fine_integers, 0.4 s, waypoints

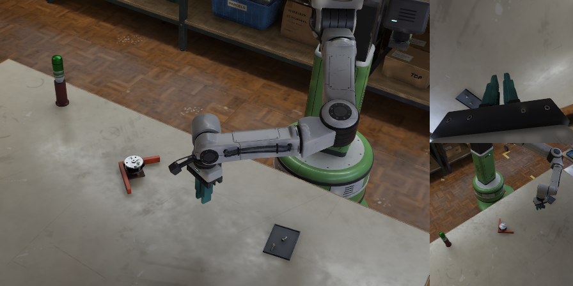R 792 -197 130, 0 1 -100, -51 -86 0, 14. Base. Camera 1990 243 1349, -73 -26 -63, -36 93 5
79230,-19668,12990,-30241,8320,12,1401,0,0,0

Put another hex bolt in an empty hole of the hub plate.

78827,-17045,12360,-30398,7722,19,3001,0,0,0
